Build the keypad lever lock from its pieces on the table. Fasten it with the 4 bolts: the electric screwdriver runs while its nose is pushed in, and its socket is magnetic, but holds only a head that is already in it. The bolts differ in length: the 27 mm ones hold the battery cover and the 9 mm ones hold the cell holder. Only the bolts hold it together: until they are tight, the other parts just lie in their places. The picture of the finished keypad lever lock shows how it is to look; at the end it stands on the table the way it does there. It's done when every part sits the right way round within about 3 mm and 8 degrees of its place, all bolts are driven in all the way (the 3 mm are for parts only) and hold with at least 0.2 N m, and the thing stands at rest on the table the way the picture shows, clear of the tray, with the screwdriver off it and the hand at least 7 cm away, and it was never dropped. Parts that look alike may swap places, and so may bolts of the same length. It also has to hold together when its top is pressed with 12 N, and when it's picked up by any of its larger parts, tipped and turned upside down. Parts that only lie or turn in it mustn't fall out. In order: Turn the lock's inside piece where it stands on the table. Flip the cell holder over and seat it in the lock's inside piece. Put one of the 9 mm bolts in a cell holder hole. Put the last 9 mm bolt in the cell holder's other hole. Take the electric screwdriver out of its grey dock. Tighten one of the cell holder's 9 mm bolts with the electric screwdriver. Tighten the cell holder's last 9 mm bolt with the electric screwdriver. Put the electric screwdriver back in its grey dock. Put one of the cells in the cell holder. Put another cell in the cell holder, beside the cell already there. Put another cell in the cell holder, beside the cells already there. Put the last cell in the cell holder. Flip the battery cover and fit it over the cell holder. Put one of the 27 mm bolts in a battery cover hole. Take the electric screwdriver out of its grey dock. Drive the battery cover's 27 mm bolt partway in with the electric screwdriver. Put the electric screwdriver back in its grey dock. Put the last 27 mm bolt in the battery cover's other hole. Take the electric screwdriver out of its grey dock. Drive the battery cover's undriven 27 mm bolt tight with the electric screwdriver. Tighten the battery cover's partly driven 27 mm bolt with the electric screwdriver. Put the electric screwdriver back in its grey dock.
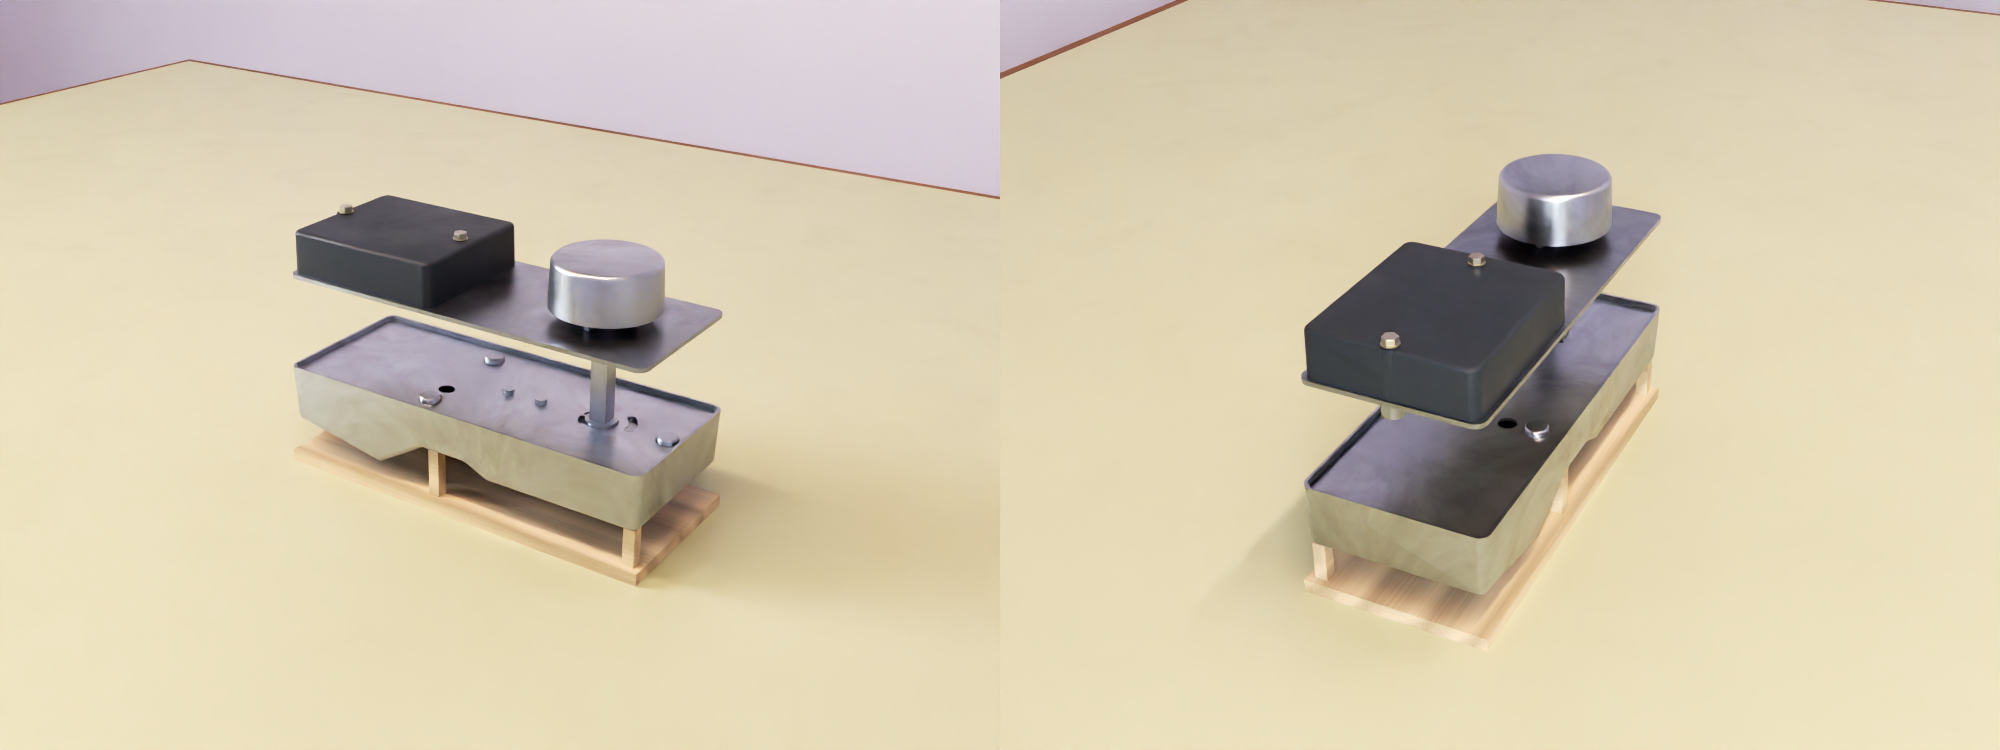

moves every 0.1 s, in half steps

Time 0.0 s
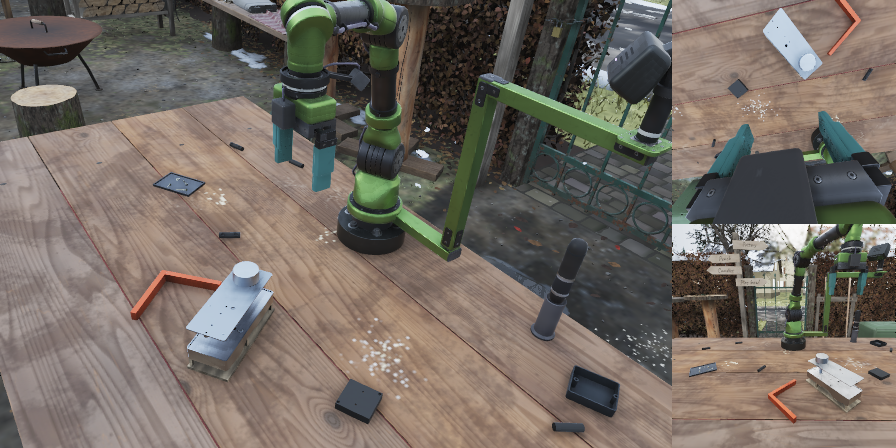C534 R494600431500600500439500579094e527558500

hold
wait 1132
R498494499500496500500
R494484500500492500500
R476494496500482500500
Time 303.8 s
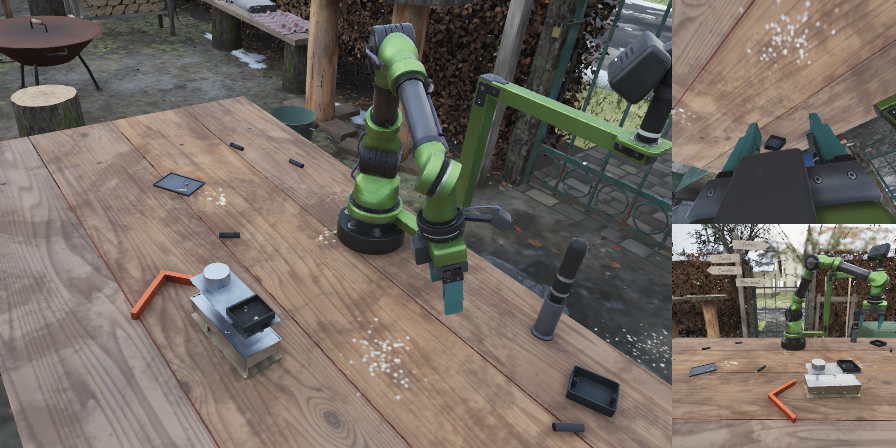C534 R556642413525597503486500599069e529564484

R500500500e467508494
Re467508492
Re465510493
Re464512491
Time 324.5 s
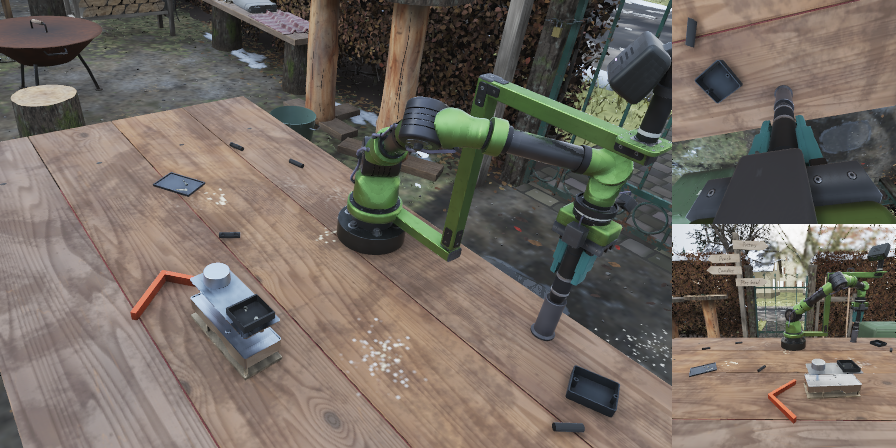C534 R620650440501600501439500579033e544587456

R495480497508500492500
R495482497506500492500
R497488497
hold
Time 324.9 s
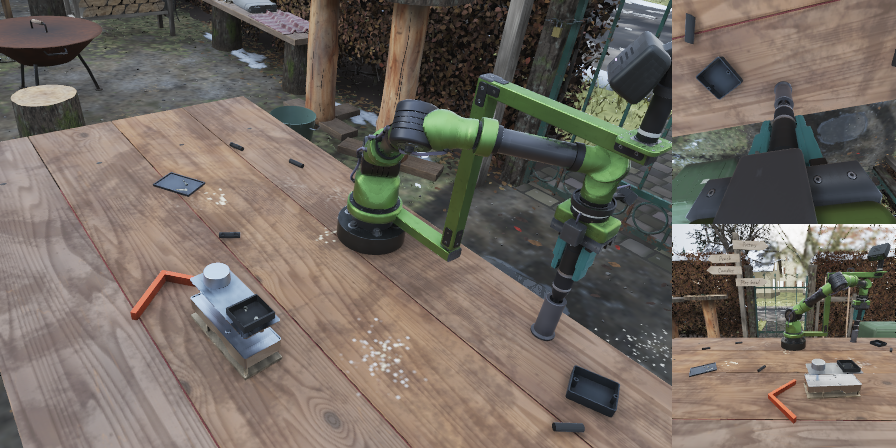C534 R619647439506600505439500579033e540587455

hold
hold
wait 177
Re496510493
Re495524483
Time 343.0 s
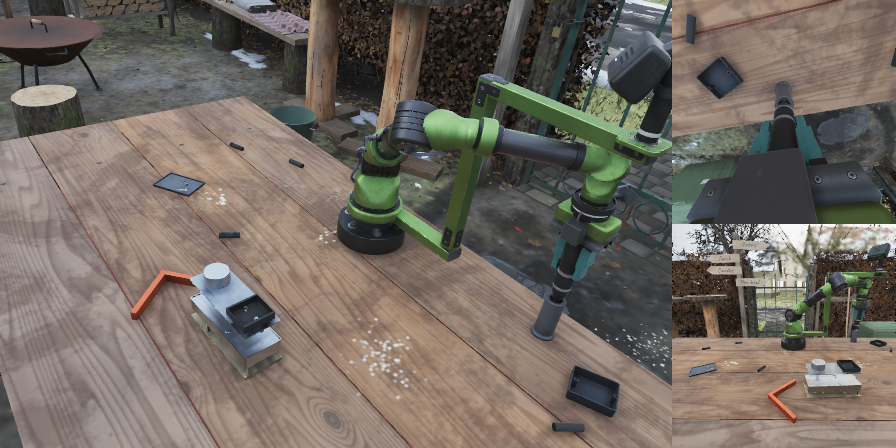C534 R619646439506600505439500579033e540588454

R500500500e494534477
Re496538476
R498498501501500498500e494534479
R495498497503500497500
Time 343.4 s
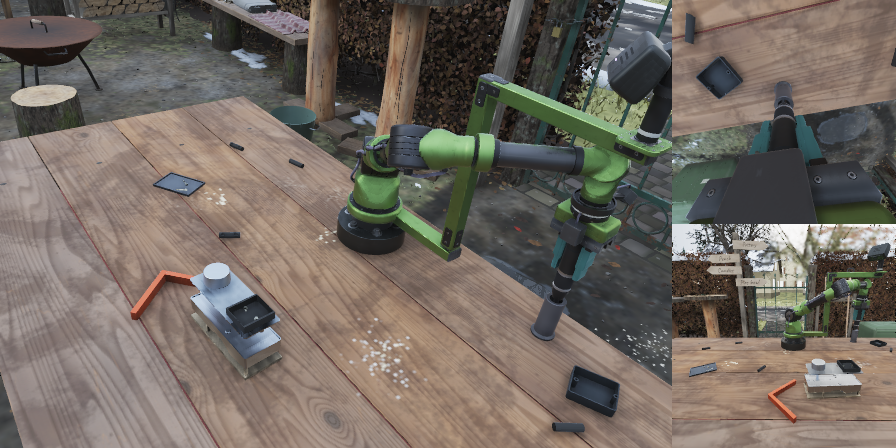C534 R619647439506600505439500579033e539595450

R492498494503500495500
R492498494503500495500
R492498494505500495500
R492496494505500495500
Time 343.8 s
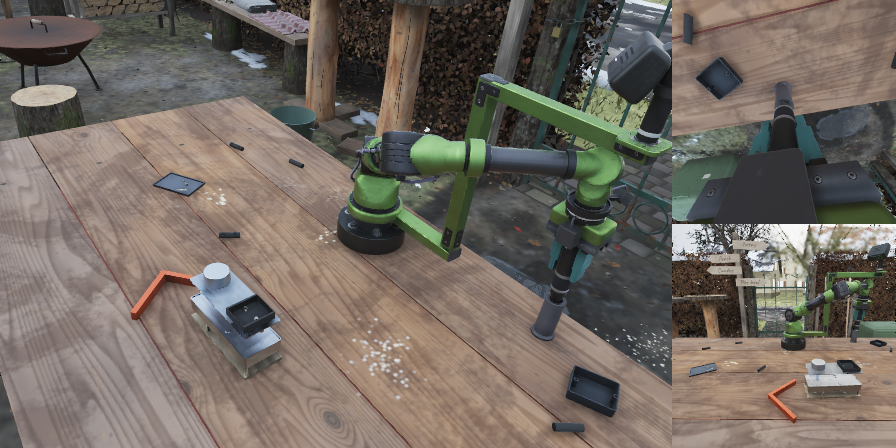C534 R617647438510599508439500579033e535597449

R494494493505500495500
R495494495505500495500
R493492496505500495500
R493490496503500495500
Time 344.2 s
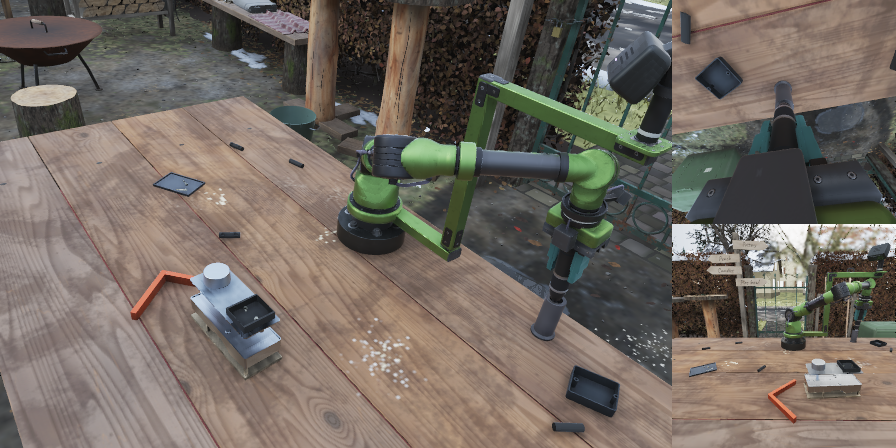C534 R616646437514598512439499579033e532598448

R495490495503500495500
R495492495505500495500
R494492493503500495500
R495490495501500498500
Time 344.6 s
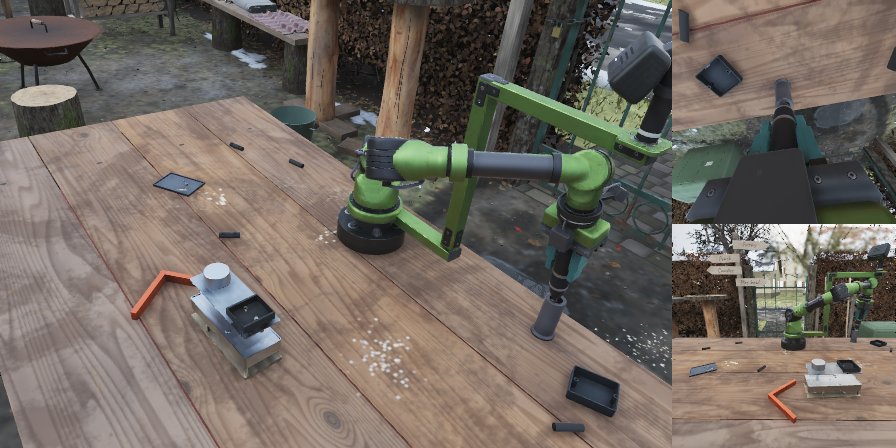C534 R615644436519597515439500579033e530599448

hold
R498496499500500500500
hold
hold
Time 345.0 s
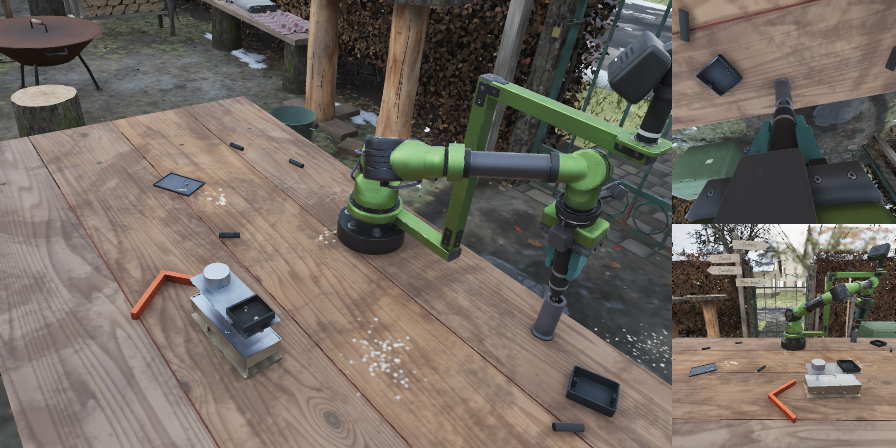C534 R614643436520597516439499579033e529600448

hold
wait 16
R497496497500500500500
R495492495501500498500
R492490494503502495500
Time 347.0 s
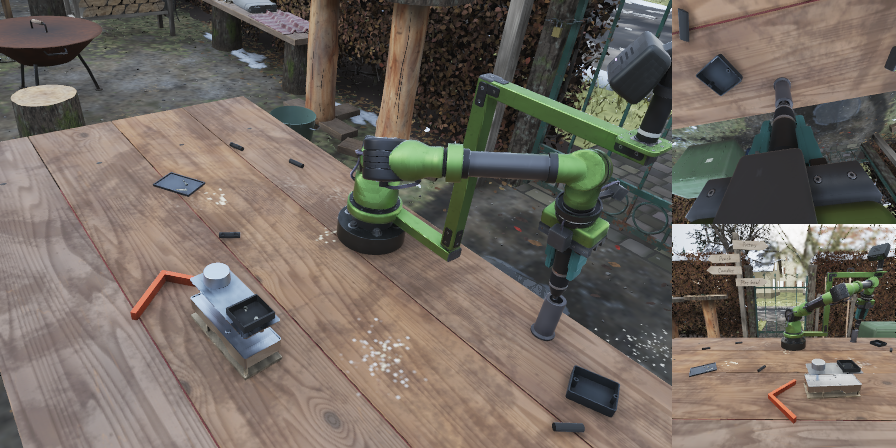C534 R614643435521596517439499579033e528600448

R492490494503500495500
R495490495501500498500
R495490495501500498500
R495490495501500498500
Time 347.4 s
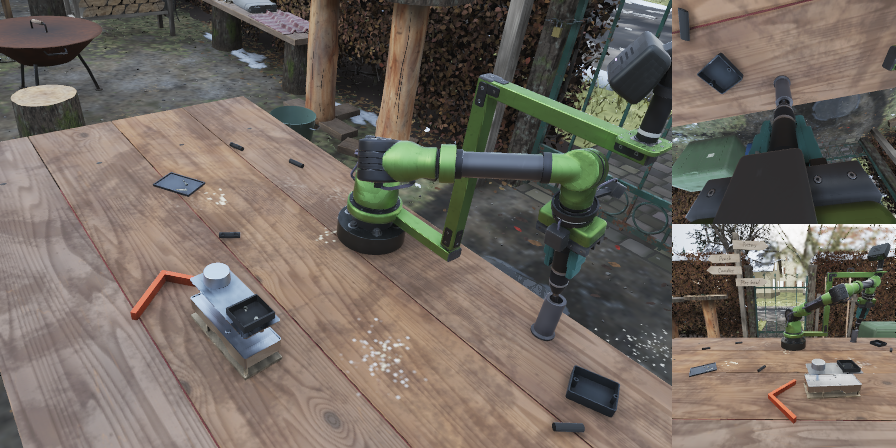C534 R612641435524595519439500579033e526600448

R495488495501500498500
R495488495501500498500
R495488495
R495488497501500498500
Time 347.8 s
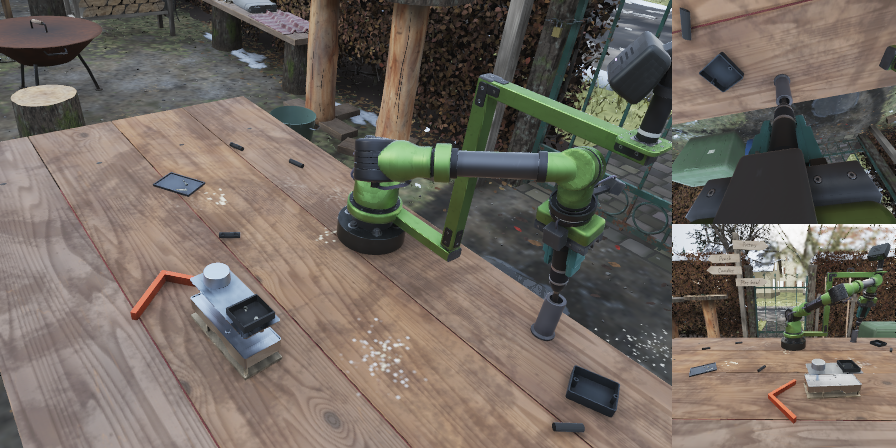C534 R611639434526594521439500579033e525600448

R495488497
R497488497
R498488499502500499500
R498488499
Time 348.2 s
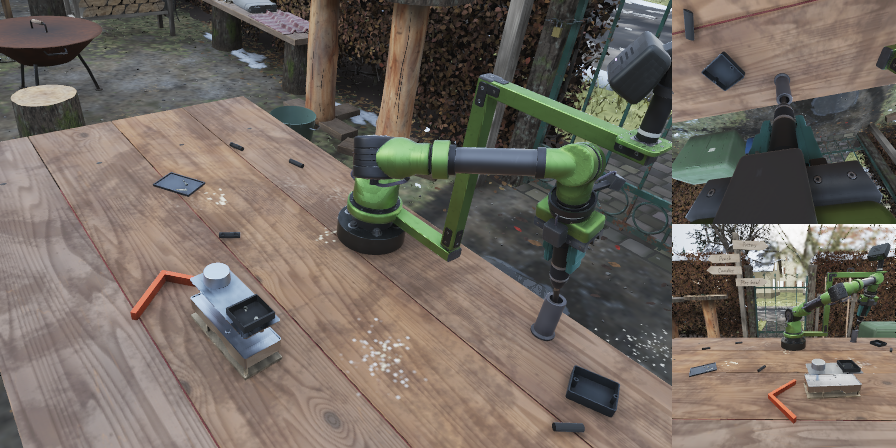C534 R611636433527594521439499579033e524599448

R497488497501500498500
R497488497
R496488499501500498500
R496486499
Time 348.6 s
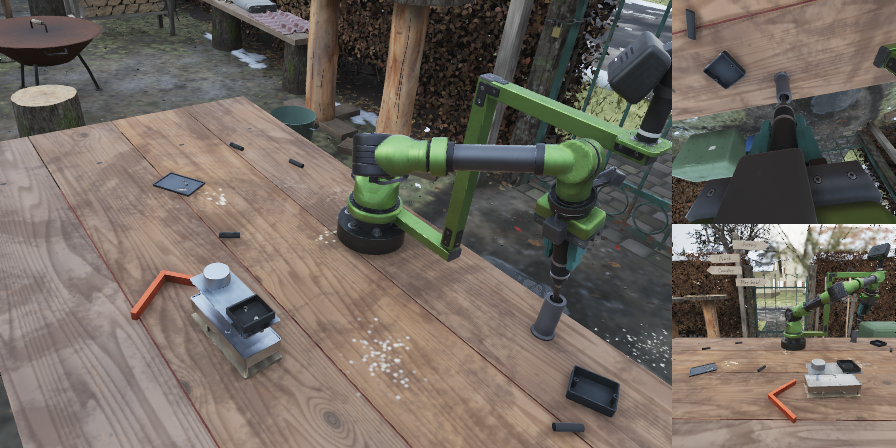C534 R610634432528593522439500579033e524599449

R497486497
R497488497
R498488499
R497486497
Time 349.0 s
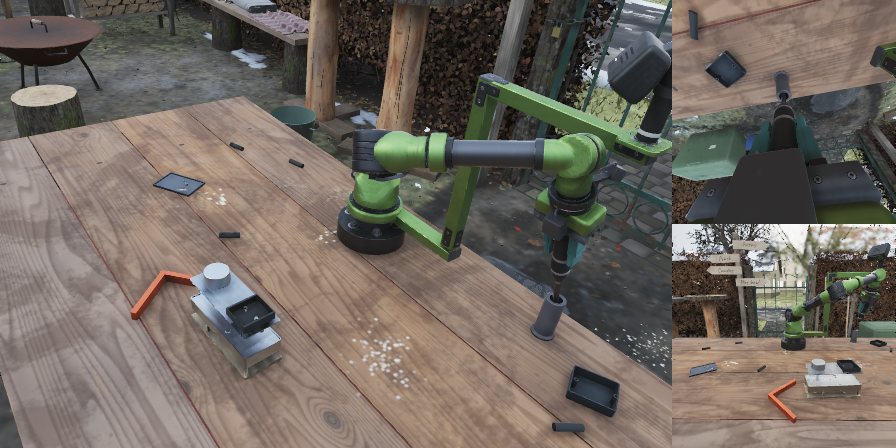C534 R609632432528593522439500579033e524597450

R497486497
R498488499502500499500
R497488497
R495488497
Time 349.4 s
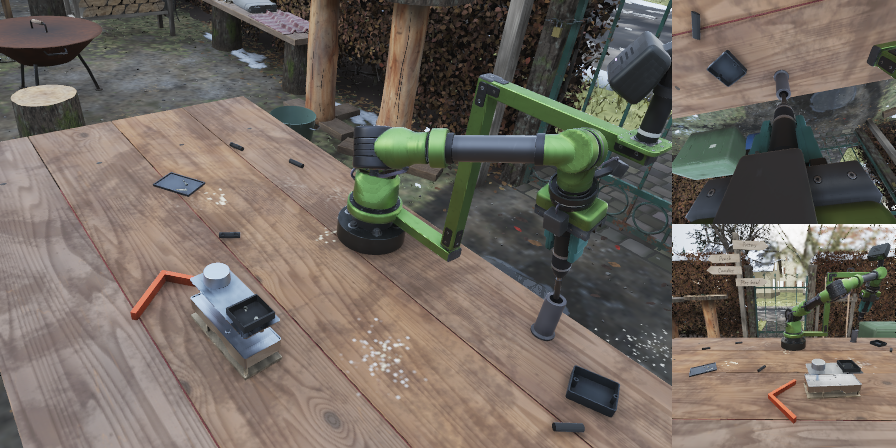C534 R609629431529593523439499579033e524596450

R495488497499500498500
R498490499
hold
hold
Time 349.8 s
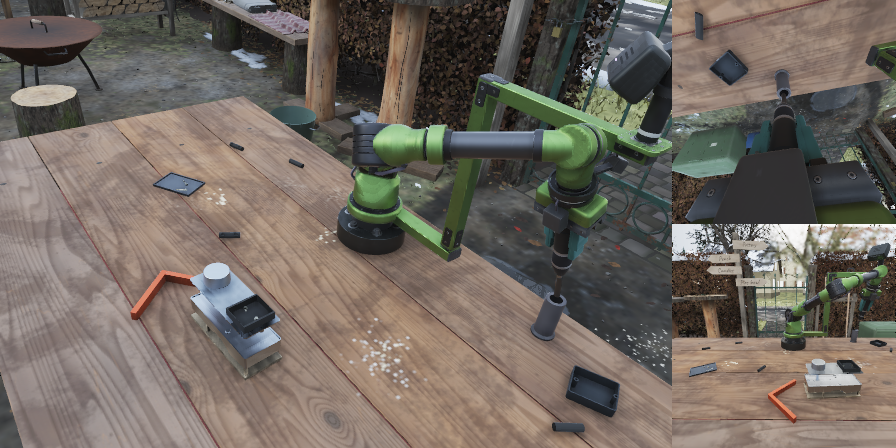C534 R608628431529593522439500579033e524595451

hold
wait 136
R490496494
R478494487
R466494482
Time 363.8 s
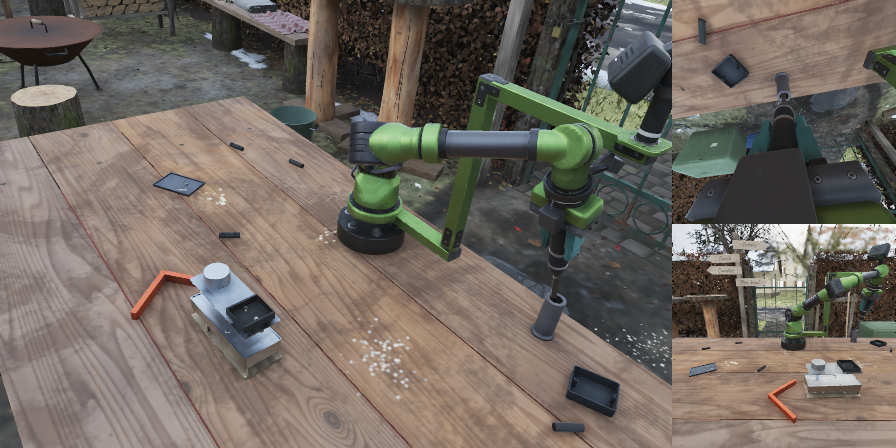C534 R605627429529593522439500579033e522595451

R459492480e476502504
R459490480497502505500
R467488484491504511500
R470488488484506519500
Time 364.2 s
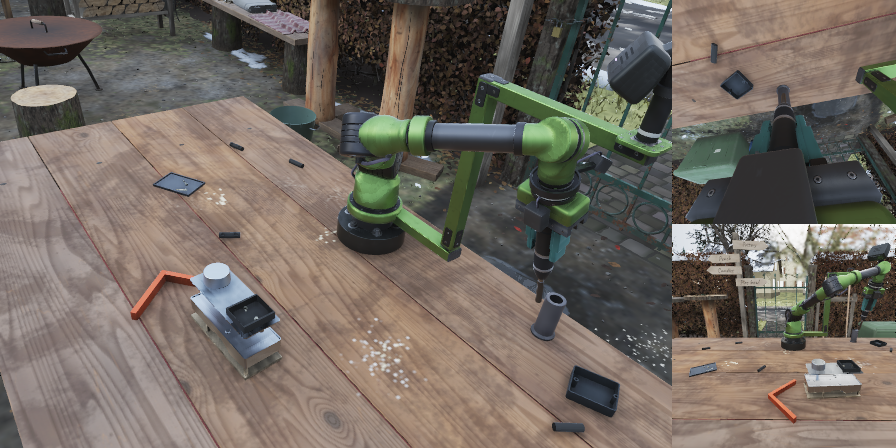C534 R597625426524595517441501581033e519593453

R468490490482508524500
R462492492480510526500
R454494492483512528500
R446494492485514527500e496466530
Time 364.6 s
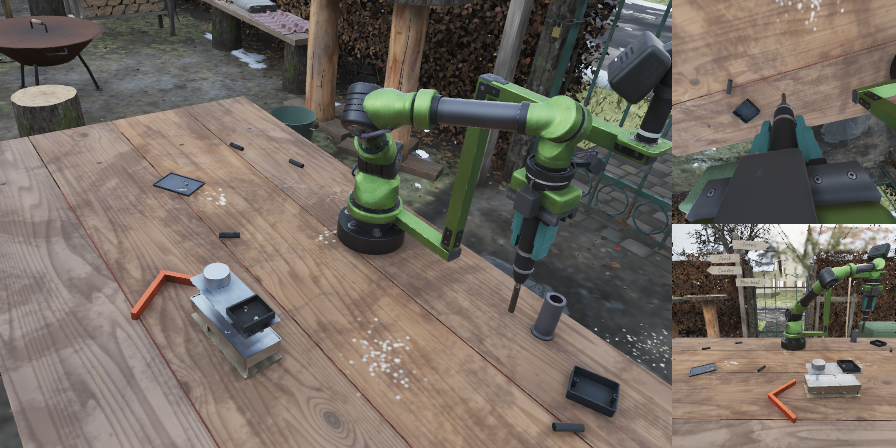C534 R588624423505600502447501585033e519584460

R441494495485516527500
R432496500487520526500
R422500503488522524500
R413504507491526519500e461482538
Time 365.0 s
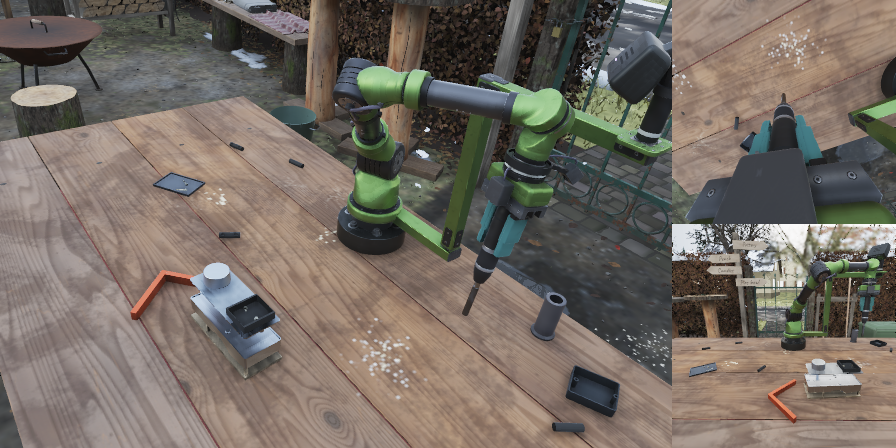C534 R572624424486599493461501592033e516577468

R408506513493530512500
R408512521497532505500
R410518527499532498500
R417524531502532491500e419520539
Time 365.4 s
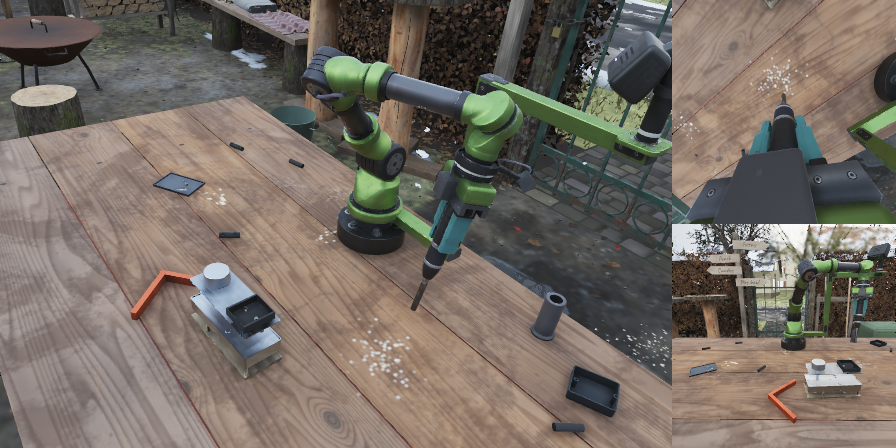C534 R552628428483598494484503599033e503576478

R428528532502530485500
R442534530502528483500
R455540527503528481500
R472538520505522482500
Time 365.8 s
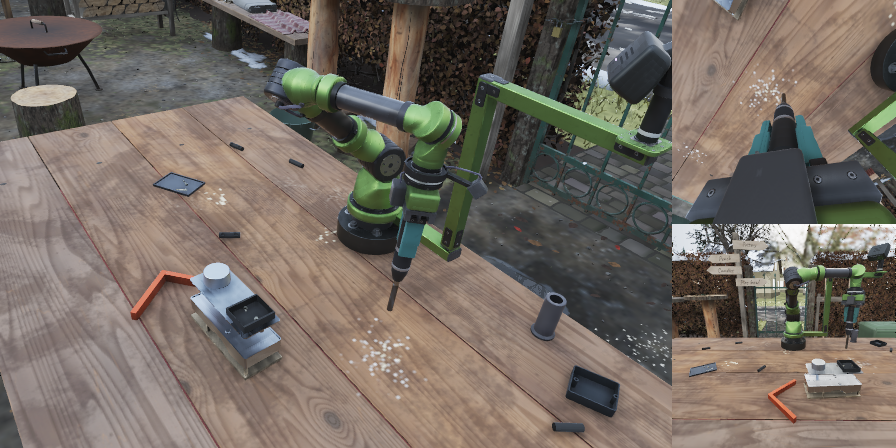C534 R541635434494600498504502600033e485584485

R488532509505514486500e463538502
R497520503502506493500
R499508502501502498500
R500500500
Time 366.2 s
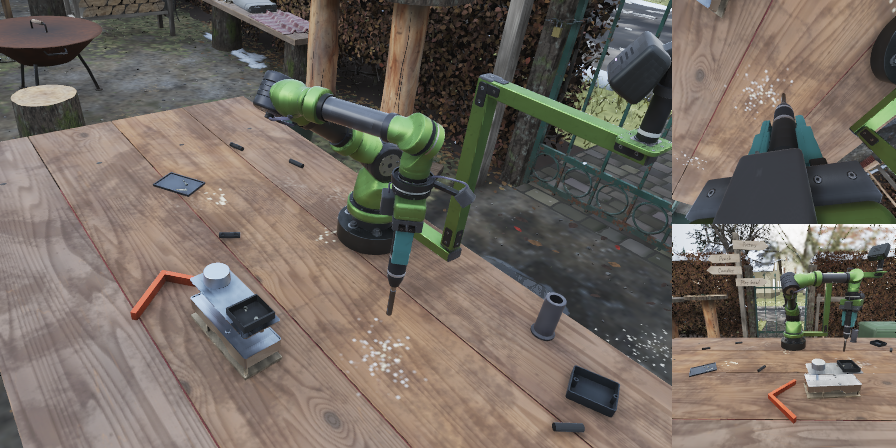C534 R539640435500600501510499599033e480590485

hold
hold
hold
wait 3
Re508482512
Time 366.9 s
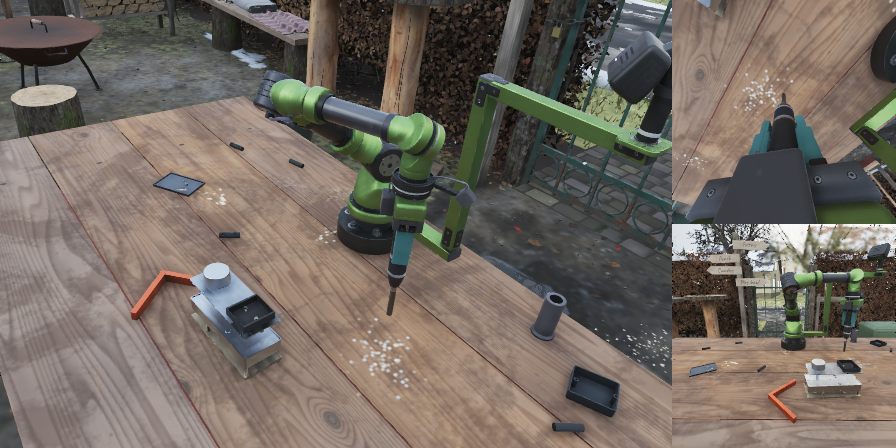C534 R539640435500600501510499599033e480590485

Re522456529
Re533442539
Re540440541
Re546442539
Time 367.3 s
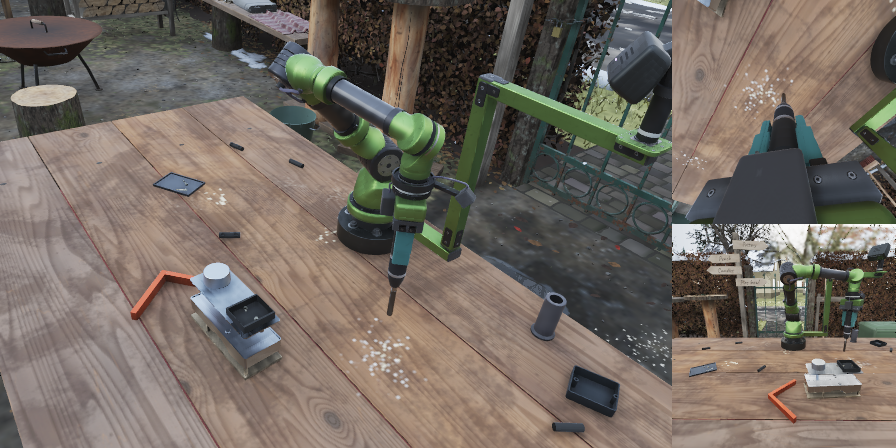C534 R539640435500600501510499599033e487579492

Re552444538
Re558448536
Re561452533
Re564456530
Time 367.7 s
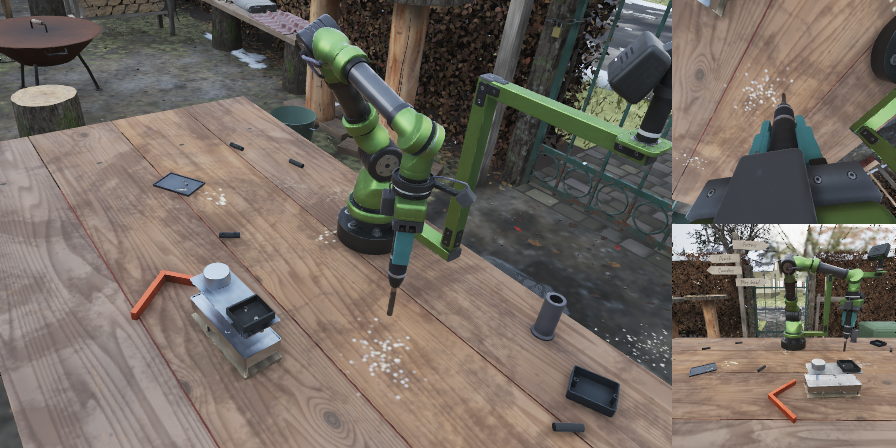C534 R539640435501600501510499599033e499568500

Re568460529
Re571466526
Re572470522
Re574476519
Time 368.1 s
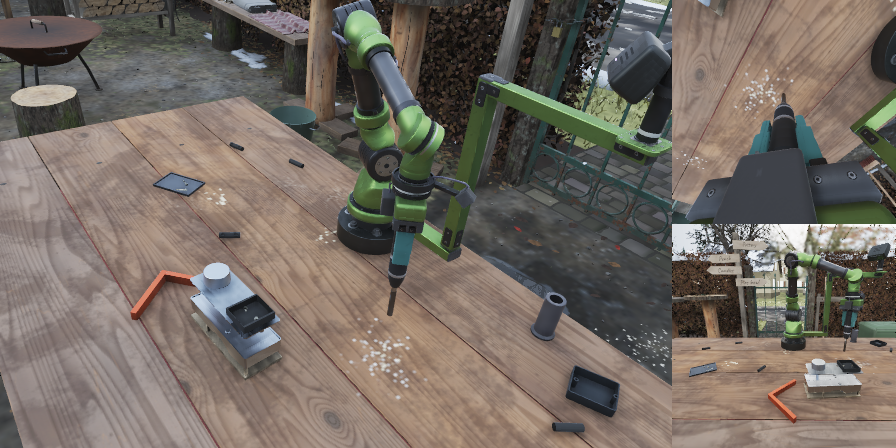C534 R539640435501600500510499599033e514560505

Re556484514
hold
hold
hold
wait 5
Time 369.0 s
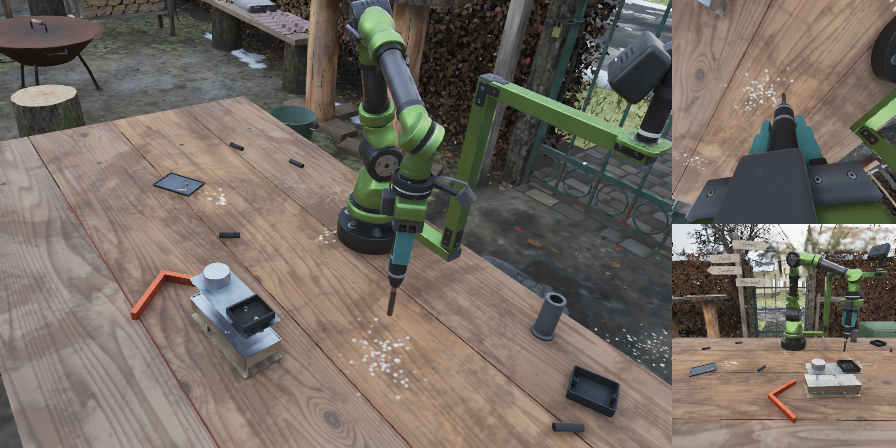C534 R539640435500600500510500599033e521558506

hold
R500496500
R500484500
R498468499500504500500
R479452493500512500500
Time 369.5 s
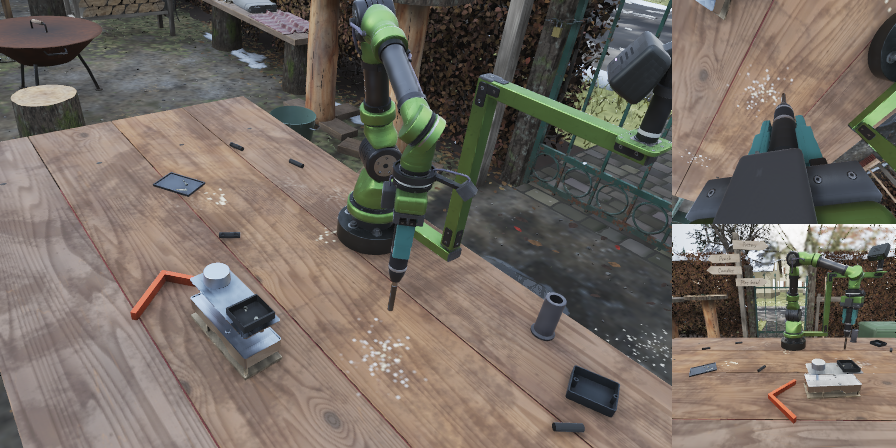C534 R539636435501600501513499599033e523558508

R459442486500520500500
R440444479500526500500
R427454474500526500500
R419464470500526500500
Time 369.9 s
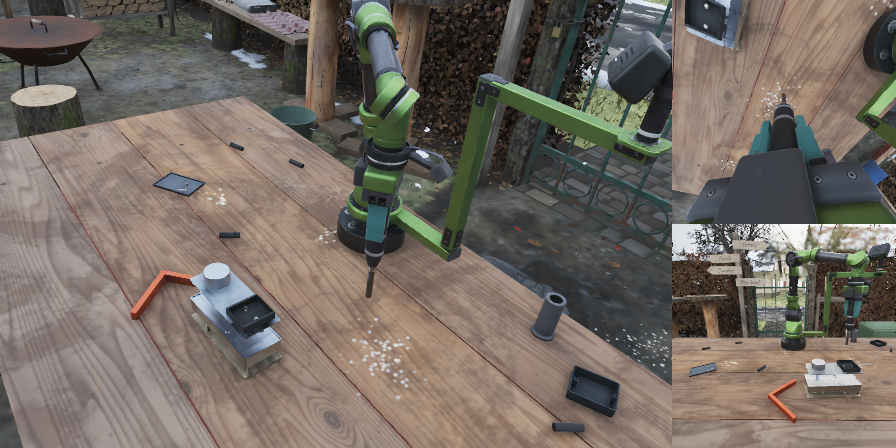C534 R527626431501600500528499596033e521558508

R417470469501526502500e448516475
R415476469501524502500
R415480469498524501500
R415484469498524501500
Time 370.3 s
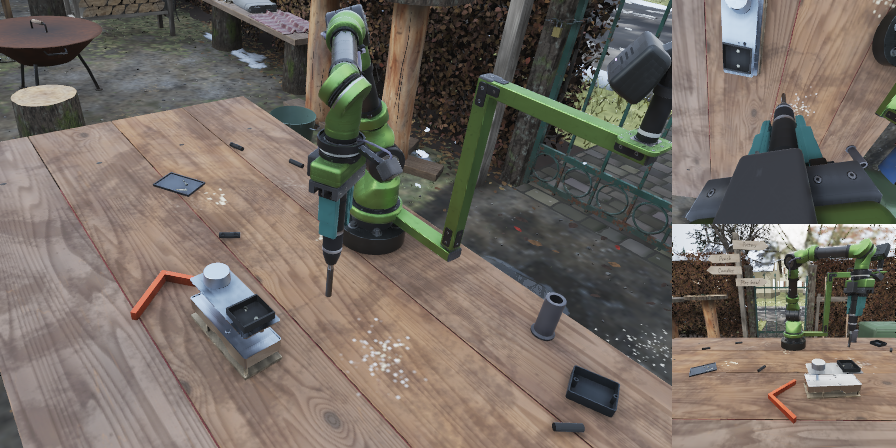C534 R506620423501600500548500588033e511562502

R412488468500524500500
R412494468500526500500
R412498468498526501500e456532462
R420502472498526501500
